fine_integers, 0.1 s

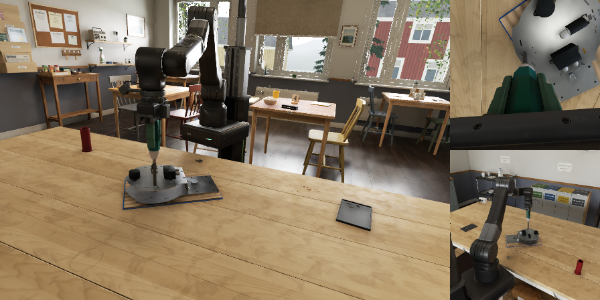R 686 233 968, 0 -2 -100, -91 -41 1, 31. Base. Camera 1214 813 1227, -80 -50 -34, -55 84 5
68631,23287,96850,26297,-16937,129,3104,0,0,0

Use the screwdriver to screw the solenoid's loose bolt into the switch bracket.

68739,23286,96948,26311,-16925,126,2107,2,-17,0
